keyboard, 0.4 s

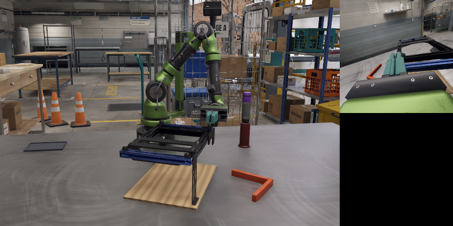R 136 262 1054, -24 -2 -97, -97 0 24, 6. Camera 431, 0 22 97, 100 0 0

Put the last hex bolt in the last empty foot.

> f3 w1 x6
